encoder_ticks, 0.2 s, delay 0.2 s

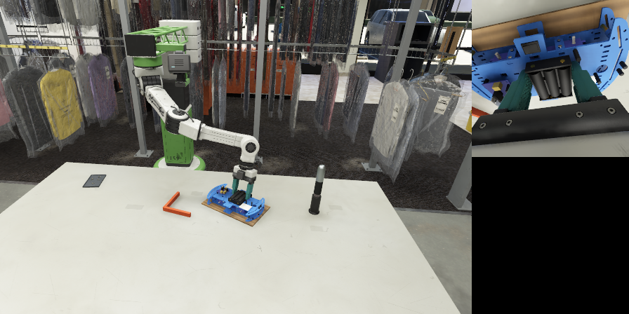R joints -30 77 -99 63 70 -85 126, 746 516 63, 23 -12 -96, 48 88 0, 61. Torso joints 392. Base. Camera 1820 568 810, -88 -7 -46, -8 100 2
1704,2929,923,2767,2841,1081,3481,61,392,0,0,2048

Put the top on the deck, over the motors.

1700,2926,922,2762,2840,1084,3482,45,392,0,0,2048
